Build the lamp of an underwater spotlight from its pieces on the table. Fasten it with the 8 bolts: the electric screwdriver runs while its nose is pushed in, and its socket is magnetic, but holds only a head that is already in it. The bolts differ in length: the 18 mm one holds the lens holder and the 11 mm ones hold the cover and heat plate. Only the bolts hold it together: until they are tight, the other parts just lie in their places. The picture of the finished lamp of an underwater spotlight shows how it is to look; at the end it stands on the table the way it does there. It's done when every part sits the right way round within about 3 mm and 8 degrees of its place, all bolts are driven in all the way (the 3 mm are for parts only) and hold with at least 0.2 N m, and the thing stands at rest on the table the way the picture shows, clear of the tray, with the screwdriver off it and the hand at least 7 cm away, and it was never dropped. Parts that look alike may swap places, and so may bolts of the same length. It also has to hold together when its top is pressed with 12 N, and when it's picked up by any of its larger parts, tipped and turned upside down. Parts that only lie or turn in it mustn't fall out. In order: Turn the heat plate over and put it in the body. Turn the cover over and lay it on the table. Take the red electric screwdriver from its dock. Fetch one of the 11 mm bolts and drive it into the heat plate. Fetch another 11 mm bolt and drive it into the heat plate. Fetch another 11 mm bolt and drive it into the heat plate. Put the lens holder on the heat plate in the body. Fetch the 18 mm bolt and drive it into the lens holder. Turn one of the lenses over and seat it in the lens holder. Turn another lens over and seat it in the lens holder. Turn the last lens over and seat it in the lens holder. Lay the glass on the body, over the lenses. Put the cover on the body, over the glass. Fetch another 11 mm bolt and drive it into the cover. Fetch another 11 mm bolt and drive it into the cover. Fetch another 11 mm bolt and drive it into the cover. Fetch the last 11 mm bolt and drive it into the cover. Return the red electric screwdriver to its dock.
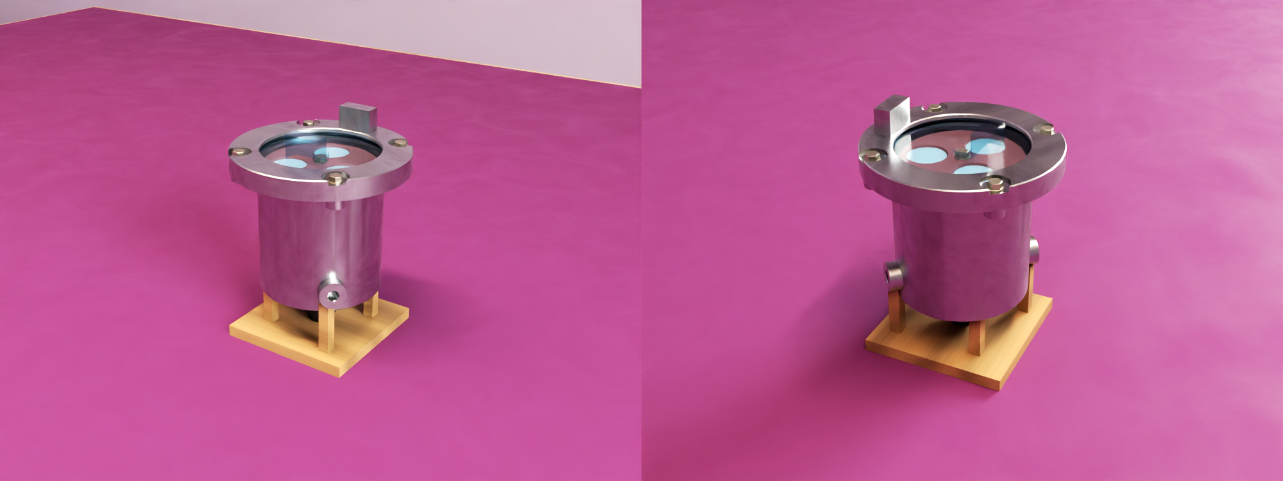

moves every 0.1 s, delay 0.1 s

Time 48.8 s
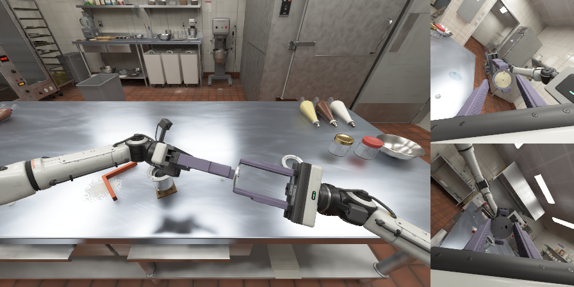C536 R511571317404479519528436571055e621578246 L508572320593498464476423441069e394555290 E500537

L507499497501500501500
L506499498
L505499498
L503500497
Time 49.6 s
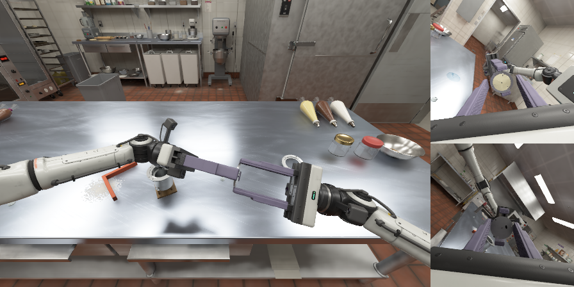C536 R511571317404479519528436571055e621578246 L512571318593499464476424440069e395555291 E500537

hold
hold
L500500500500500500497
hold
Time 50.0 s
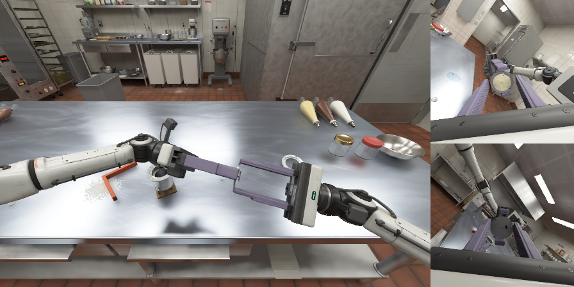C536 R511571317404479519528436571055e621578246 L512571318593499464476424440063e395555291 E500537

L500500500500500500497
hold
L500500500500500500497
hold
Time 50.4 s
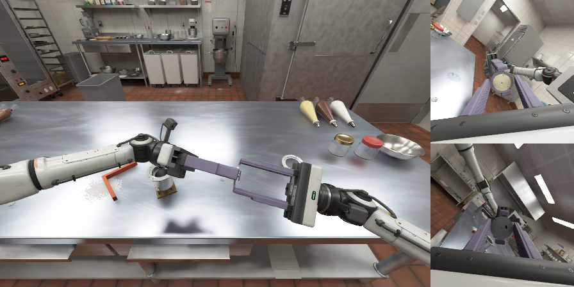C536 R511571317404479519528436571055e621578246 L512571318593499464476424440057e395555291 E500537

L500500500500500500497
hold
L500500499500500500497
hold
hold
L500500500
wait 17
R500500500500500500517
hold
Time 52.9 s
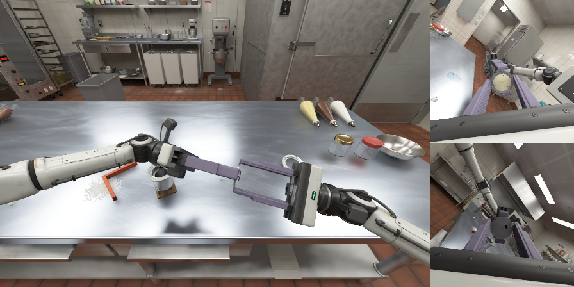C536 R511571317404478519528436572055e621578246 L512571318593499464476424440055e395555291 E500537

hold
R500500500
hold
R500500500
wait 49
R502500499
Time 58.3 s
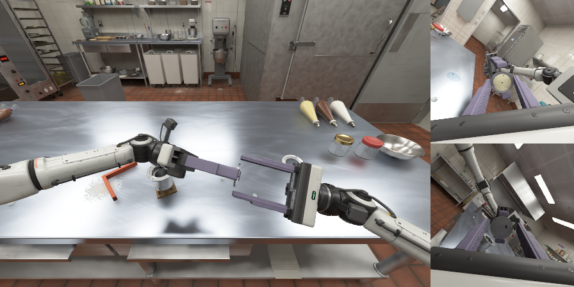C536 R511571317404478519528436572072e621578246 L512571318593499464476424440055e395555291 E500537

R505500498
R510500496
R516501495
R518502494500500498500 L498500501
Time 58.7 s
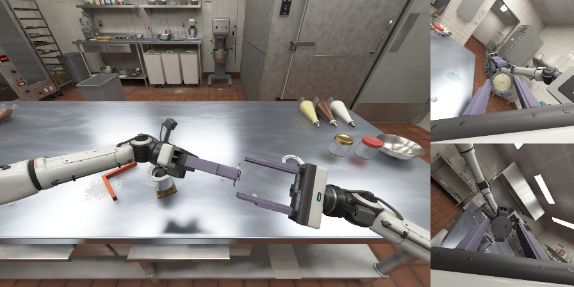C536 R514571316404479519528436571072e623577244 L512571318593499464476424440055e395555291 E500537

R514503497499500494500 L491500503
R510504499498500488500 L483502507503500504500
R513506500497500481500 L477508511510500511500
R518507499495499475500 L473513513515501517500
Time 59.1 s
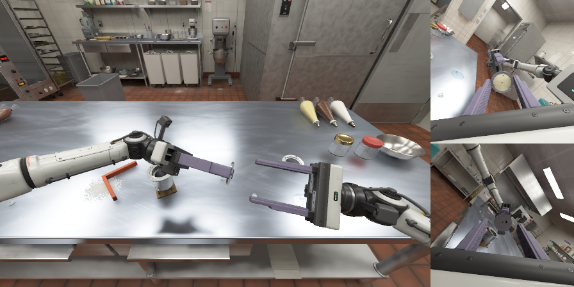C536 R520572315402492519519434573072e628569241 L507572321593505465480425437055e393553290 E500537

R522507500495499472500 L471514515517502520500
R524508501495500470500 L471515517518504522500
R526508501494500470500 L471514517518505523500e502464503
R527508501494500470500e499488511 L471513517518505523500
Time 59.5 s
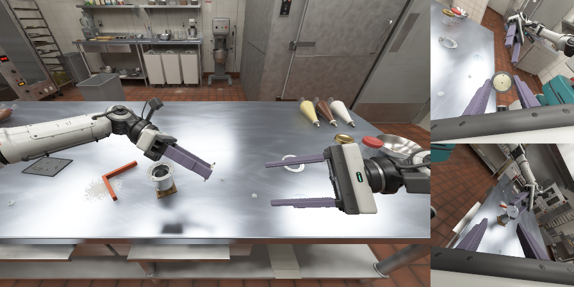C536 R530576314408536517491438578072e633551241 L494579328585542467498441419055e390541290 E500537

R527509501495500470500 L470512518518506523500
R528509501494501469500 L468512518516507523500e510470502
R530506502494501469500e490499534 L467508518516508524500
R531507501495500469500 L466509517515509524500
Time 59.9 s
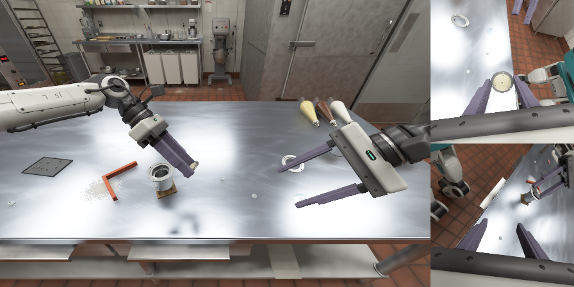C536 R543578315434574513466456583072e631548249 L480584336561575476506465406055e393526291 E500537

R531508500495500470500 L466510518514509524500
R532510499494500470500 L465513519513509524500
R533511499494499471500 L464515520512510525500
R530511499495499475500e487489522 L465517519511509523500
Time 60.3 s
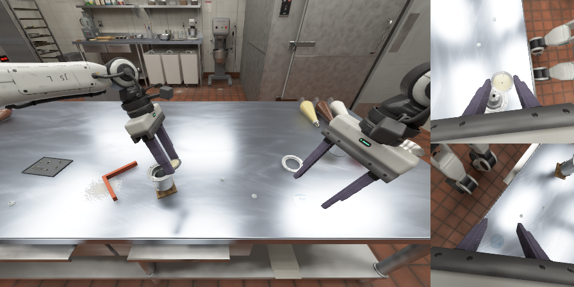C536 R558581315474596506452482586072e625546264 L464589345527596488501488401055e399517292 E500537

R522509498497500482500e493486513 L470518516508507519500
R513506498498500489500 L478517511505505513500
R505502499499499495500 L489514505502503506500
L498508502
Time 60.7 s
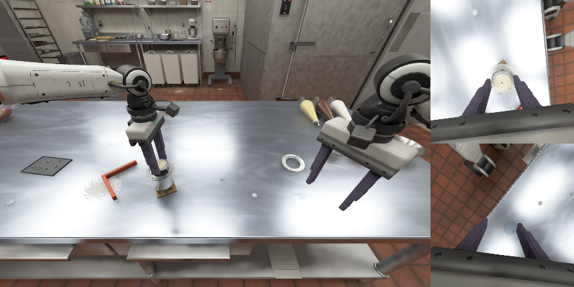C536 R566583314498600501450498586072e622541270 L453595351501600497493498400055e404514293 E500537

L500507499
R500501500 L500504500
Re500497500 L500502500
Le501497500
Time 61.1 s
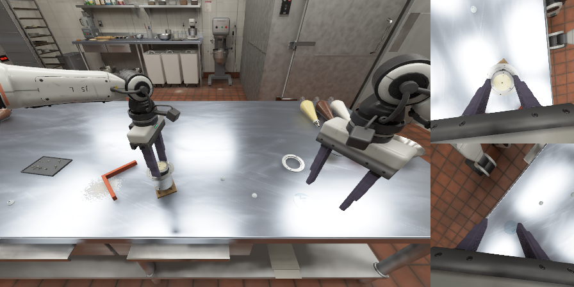C536 R566583314498600501449498586072e621541271 L452598351501600498492498400055e404515294 E500537

hold
hold
hold
hold
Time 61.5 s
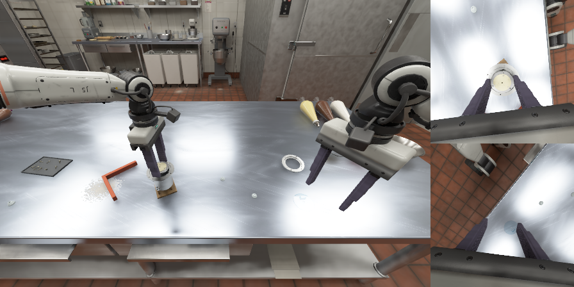C536 R566584314498600501449498586072e622540270 L452598351501600498492498400055e404514294 E500537

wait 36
L500501500
L500503499501500501500
L500504499
L500503500
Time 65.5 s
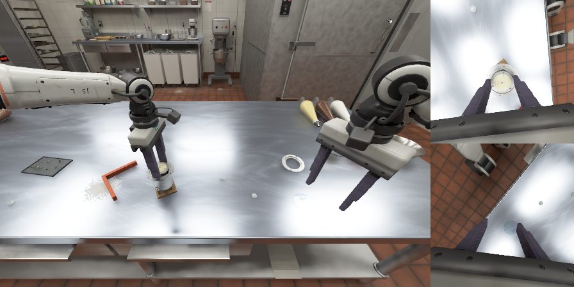C536 R566584314498600501449498586072e622540270 L453599351501600498492498400055e404514294 E500537

hold
L500501500
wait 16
L499500501
hold
